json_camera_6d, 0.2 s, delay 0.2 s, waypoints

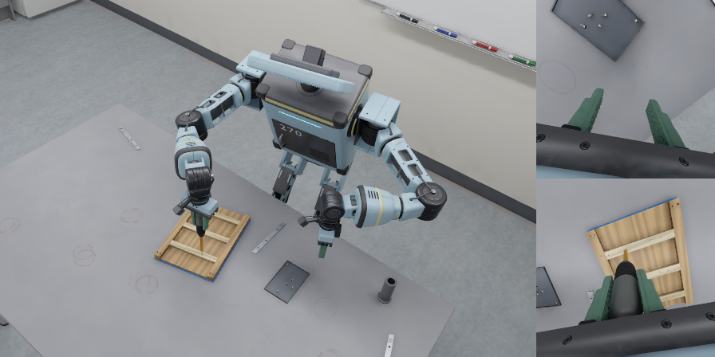R -222 148 1627, -6 71 70, -88 -38 30, 31. L 183 230 1671, -7 71 70, 15 -69 71, 59. Base. Camera 2212, 7 -71 -70
{"right": {"position": [-0.222, 0.148, 1.627], "rotation": [-0.478, 0.594, -0.647, -0.876, -0.376, 0.302], "gripper": 0.031}, "left": {"position": [0.183, 0.230, 1.671], "rotation": [-0.985, -0.159, 0.059, 0.154, -0.688, 0.709], "gripper": 0.059}, "base": [0.000, 0.000, 0.000]}

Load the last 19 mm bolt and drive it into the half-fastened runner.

{"right": {"position": [-0.222, 0.148, 1.627], "rotation": [-0.478, 0.594, -0.647, -0.876, -0.376, 0.302], "gripper": 0.000}, "left": {"position": [0.183, 0.230, 1.671], "rotation": [-0.984, -0.165, 0.063, 0.161, -0.685, 0.710], "gripper": 0.059}, "base": [0.000, 0.000, 0.000]}
